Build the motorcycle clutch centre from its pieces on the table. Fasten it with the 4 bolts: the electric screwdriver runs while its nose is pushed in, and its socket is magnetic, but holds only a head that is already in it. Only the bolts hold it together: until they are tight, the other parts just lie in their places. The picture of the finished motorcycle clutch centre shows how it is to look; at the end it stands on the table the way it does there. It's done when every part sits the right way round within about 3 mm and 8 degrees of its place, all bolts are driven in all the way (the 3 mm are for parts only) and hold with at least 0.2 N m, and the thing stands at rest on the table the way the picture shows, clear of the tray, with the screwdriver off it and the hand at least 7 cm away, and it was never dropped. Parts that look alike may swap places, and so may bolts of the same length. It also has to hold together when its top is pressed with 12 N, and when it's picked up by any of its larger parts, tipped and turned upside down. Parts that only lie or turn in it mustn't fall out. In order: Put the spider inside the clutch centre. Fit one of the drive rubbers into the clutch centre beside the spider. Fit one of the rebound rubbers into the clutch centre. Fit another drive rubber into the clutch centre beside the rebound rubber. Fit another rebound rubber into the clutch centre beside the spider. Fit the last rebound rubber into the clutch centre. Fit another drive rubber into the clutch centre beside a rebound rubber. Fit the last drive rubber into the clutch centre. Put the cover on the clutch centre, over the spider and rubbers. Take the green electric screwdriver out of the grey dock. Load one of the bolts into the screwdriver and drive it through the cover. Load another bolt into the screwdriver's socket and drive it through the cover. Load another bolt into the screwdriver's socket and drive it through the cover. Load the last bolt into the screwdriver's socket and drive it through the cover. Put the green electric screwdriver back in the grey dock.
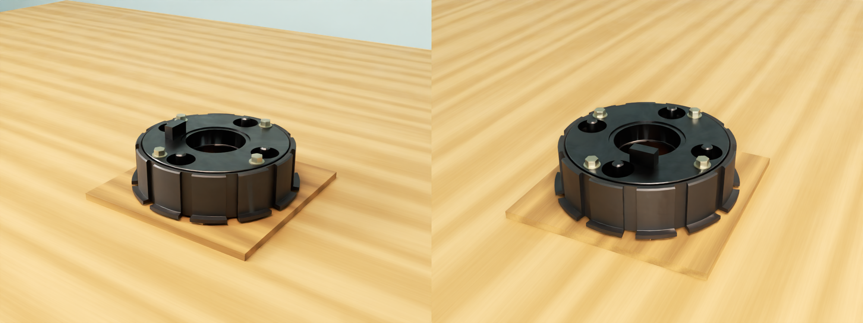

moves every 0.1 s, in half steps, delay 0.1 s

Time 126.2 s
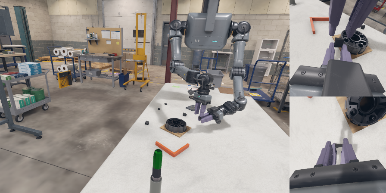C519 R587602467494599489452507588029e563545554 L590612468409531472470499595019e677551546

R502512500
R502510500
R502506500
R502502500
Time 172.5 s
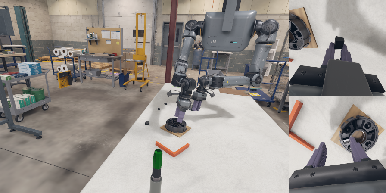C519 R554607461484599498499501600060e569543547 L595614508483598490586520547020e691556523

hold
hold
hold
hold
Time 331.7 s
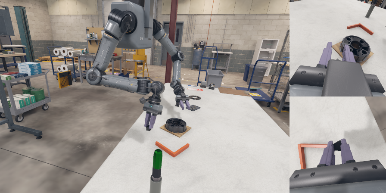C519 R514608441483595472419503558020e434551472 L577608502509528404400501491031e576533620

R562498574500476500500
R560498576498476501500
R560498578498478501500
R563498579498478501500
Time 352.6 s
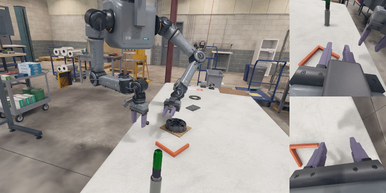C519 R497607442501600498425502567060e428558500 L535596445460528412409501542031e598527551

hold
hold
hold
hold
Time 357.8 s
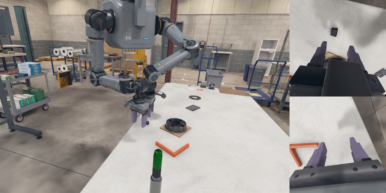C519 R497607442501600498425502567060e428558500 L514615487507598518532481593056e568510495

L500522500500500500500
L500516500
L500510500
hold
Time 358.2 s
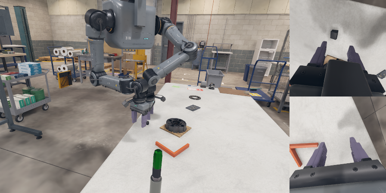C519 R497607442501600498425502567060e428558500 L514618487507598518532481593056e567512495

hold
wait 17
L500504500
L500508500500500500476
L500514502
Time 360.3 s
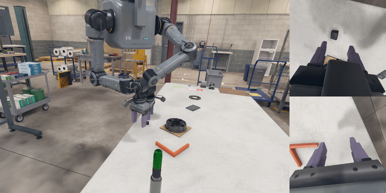C519 R497607442501600498425502567060e428558500 L514619487507598518532481593056e567512495

L501520502
L502526500500498500500
L500528498
L500528498
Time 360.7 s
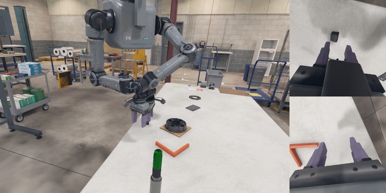C519 R497607442501600498425502567060e428558500 L514624488507598518531481593032e565515496

L500526500
L500524500e490506500
L498520500
L500516500
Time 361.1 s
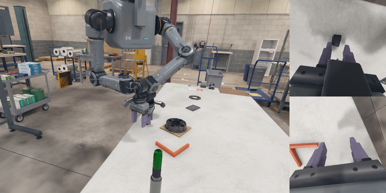C519 R497607442501600498425502567060e428558500 L514629488507598518532481593032e564517497

L501516504
L501510504
L500504498
hold
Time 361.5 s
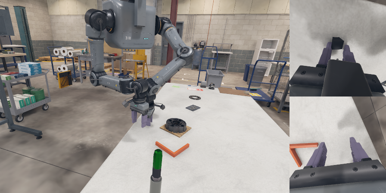C519 R497607442501600498425502567060e428558500 L514632488507598518532481593032e562518497

hold
hold
hold
hold
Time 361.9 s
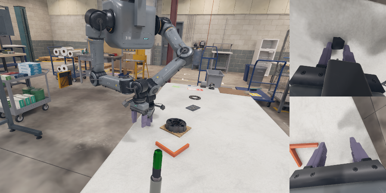C519 R497607442501600498425502567060e428558500 L514632487507598518532481593032e562518497

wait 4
L500496500
L500492500500498500524
L500484500
L500476498500500500500
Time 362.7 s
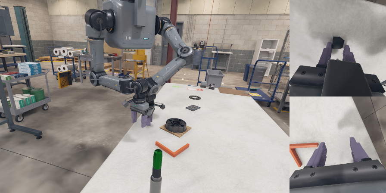C519 R497607442501600498425502567060e428558500 L514631487506598518531481593032e563518497

L500468498
L500462500
L500462500
L500466500
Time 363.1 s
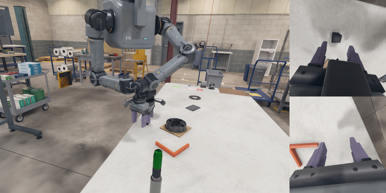C519 R497607442501600498425502567060e428558500 L514623487506598518531481593056e566515496

L500476500
L500484500
L500492500
hold
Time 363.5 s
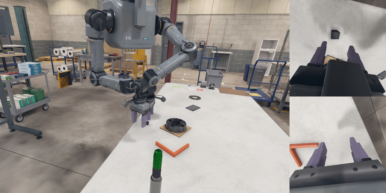C519 R497607442501600498425502567060e428558500 L514619487506598518531481593056e568512495

hold
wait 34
L500498500498500500500
L500494500496498501500
L500486502491498504500
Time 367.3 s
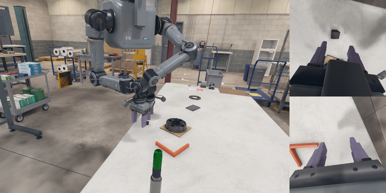C519 R497607442501600498425502567060e428558500 L514618487506598517531482593056e568511496

L501478502486496505500
L500478500483496504500
L498484500482496506500
L500496500485496505500
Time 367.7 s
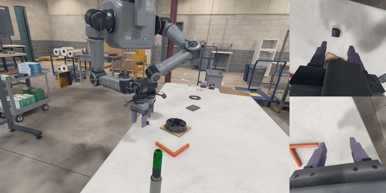C519 R497607442501600498425502567060e428558500 L514614487503600506529493596056e575509499

L502508500489496504500
L500516500
L500522500e496506501
L498520500
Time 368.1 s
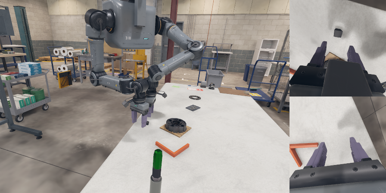C519 R497607442501600498425502567060e428558500 L514615487500600500527500596056e577510501

L498512500
L500506502
L500502500498500500500
hold
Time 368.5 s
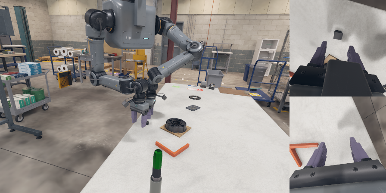C519 R497607442501600498425502567060e428558500 L514619487500600500527500596056e576511501

L500500500
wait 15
L500502500
L500504500
L500510500500500500480
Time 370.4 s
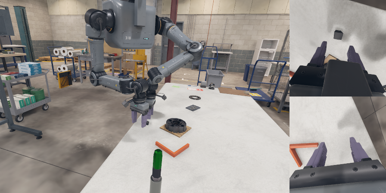C519 R497607442501600498425502567060e428558500 L514619487501600499527501596056e576512501

L500516500
L500520500
L500526498
L500528498
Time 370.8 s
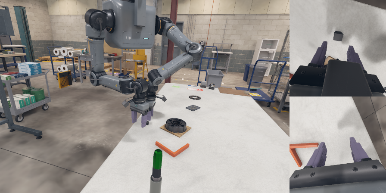C519 R497607442501600498425502567060e428558500 L514623487501600499527501596039e575514501

L500526498
L502524500
L502522500
L500520500
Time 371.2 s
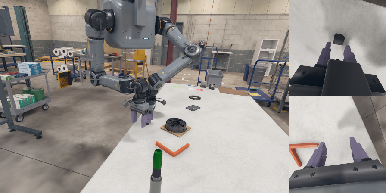C519 R497607442501600498425502567060e428558500 L514628487501600499527501596036e574517502

L500516500
L500512500
L500508500
L500504500
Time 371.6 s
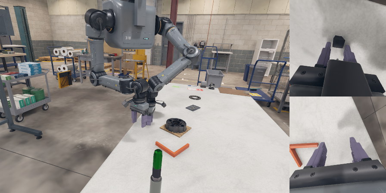C519 R497607442501600498425502567060e428558500 L514632487501600499527501596036e573519503

hold
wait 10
L500500500502500500482
hold
L500500500
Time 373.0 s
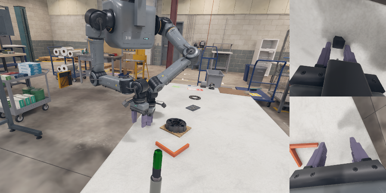C519 R497607442501600498425502567060e428558500 L514632487500600500527500596036e573519503

hold
hold
hold
L500498500
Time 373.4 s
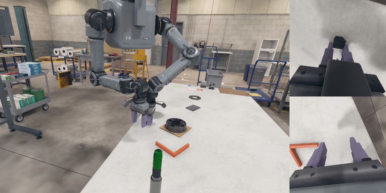C519 R497607442501600498425502567060e428558500 L514632487500600500527500596025e573519503

L500492500500500500492
L500482500
L502472500
L502460500e514476491
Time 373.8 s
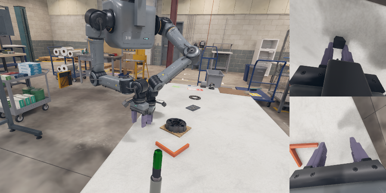C519 R497607442501600498425502567060e428558500 L514629487500600500527500596025e573518503

L502448500
L500446500
L500452500
L500462500
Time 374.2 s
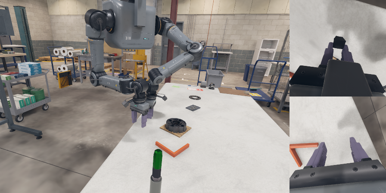C519 R497607442501600498425502567060e428558500 L514618487500600500527500596025e577512501

L498474500
L498486500
L498494500
hold
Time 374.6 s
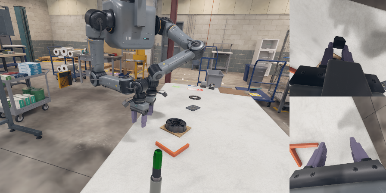C519 R497607442501600498425502567060e428558500 L514613487500600500527500596025e578509500

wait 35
B501502504
B503510516
B505522534
B506533550
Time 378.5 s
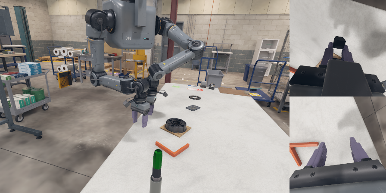C519 R501607443500600498423501564060e434558500 L517613489500600500524500597025e584509507

B507538559
B508538560
B507534553
B506526540
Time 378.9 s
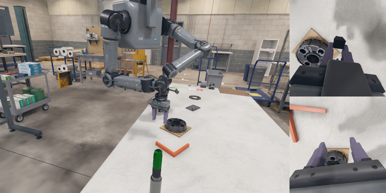C519 R530607455501600499414502551060e451558499 L539613503500600500508500600025e599509527

B503514522
hold
hold
hold
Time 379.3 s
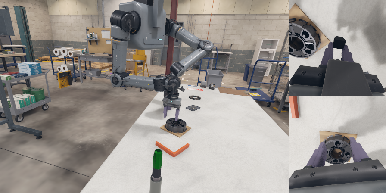C519 R543607462501600498411501545060e461558500 L548613510500600500501500600025e606509540

hold
hold
hold
hold
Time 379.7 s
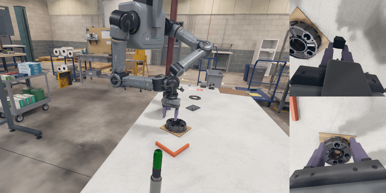C519 R542607462501600499411502545060e461558500 L547613510500600500501500600025e605509540

hold
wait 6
R502500500
R503498503500496498500 L504500499498498501500
R509496506499492498484 L509500496495494505500
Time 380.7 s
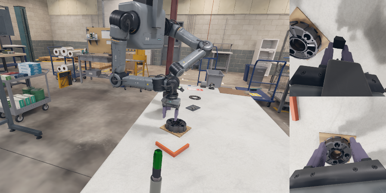C519 R542607462501600499410502544060e461558500 L547613510500600500501500600025e605509540

R516494512499486496500 L514500495489490510500
R523490516499482494500 L520502492487488513500
R530486521500476492500 L527502492484484517500
R534486522498472491500 L529502489481482520500
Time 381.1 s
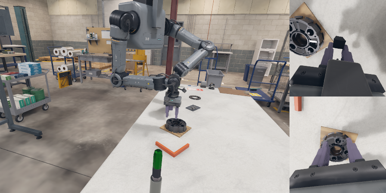C519 R546605465505600498406505533044e462558501 L551614509493599492492508599025e611509547

R536486523496470491500 L531502489478480522500
R536484521496470489500 L531500489478480524500
R538484523496470489500 L530500487480480524500
R538484523494470490500 L530500487482482524500
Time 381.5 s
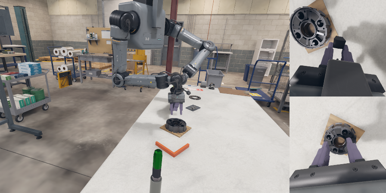C519 R555601471514599498401515508044e465558502 L559614506478594473473521594025e621509570

R538484521494468490500 L530500487481482526500
R538486521495468488500 L531498489481482526500e507502563
R537486525495470488500 L533498489483482527500
R537484525494470490500 L534500487483482527500
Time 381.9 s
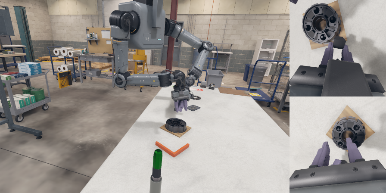C519 R562598475522598497403521487044e467559501 L565614503467585459458526587025e622510581

R536482523492470490500 L532500485483484529500
R535482525492470490500 L532500487485486529500
R536484523492470490500 L532498487487486530500
R536486523490470491500 L534498487487486530500
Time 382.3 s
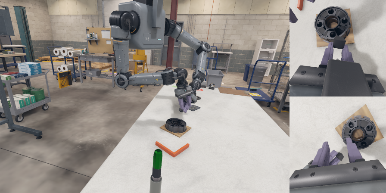C519 R571594481530595497412527461044e470559498 L573614500454569444441523577025e621513592

R535486525490470491500 L534498487487486530500
R533486524490472489500 L534498487487488530500
R533486524490472489500 L534496487486488532500
R532488522490474491500 L533494489488490532500
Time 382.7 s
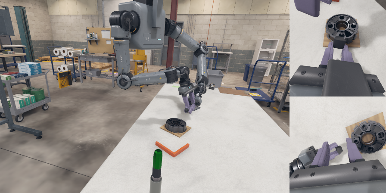C519 R578591486537593497423529443044e473559493 L579613497447554435431517570025e619516594

R530494520492478492500 L531496491489490530500
R526500519493482494500 L529496490489492528500
R521508517495486495500 L524498493492494525500
R515516514497490497500 L519500496494496517500
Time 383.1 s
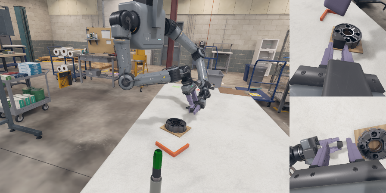C519 R585591490542591497436528429044e477558484 L586612495441533427423504564025e614524594

R510520509 L513500497495498511500
R505522505498498500500 L506500499498498508500
R503520503
R503516503
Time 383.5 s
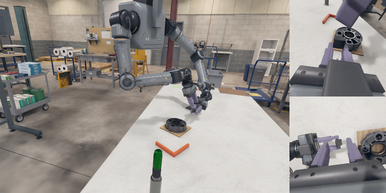C519 R586595492543590497438527427044e478557480 L588612495440528425422501563025e612526593

R503510503
R501504502
R500502502
hold
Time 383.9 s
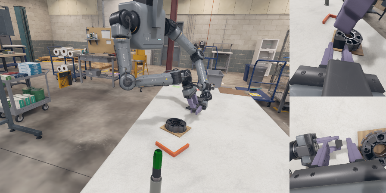C519 R587597492543590497438527427044e478556478 L588612495440528425422501563025e612527593

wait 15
R500502500
R502504500
R502508500500500500485
R502512500
R502516500
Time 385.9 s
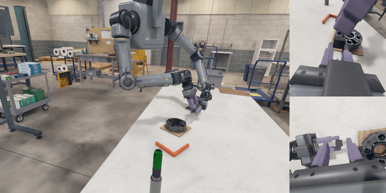C519 R587598492543590497438527427044e478556477 L588612495440528425422501563025e612526593

R503518503502502500500
R503518503
R503518503
R503516503
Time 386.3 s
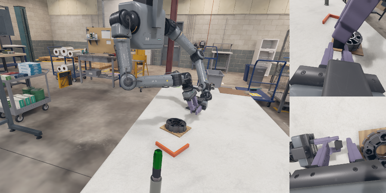C519 R588602493543590498437528427044e479556476 L588612495440528425422501563025e612526593

R501514502e500500500
R501508502
R501504502
R501502502
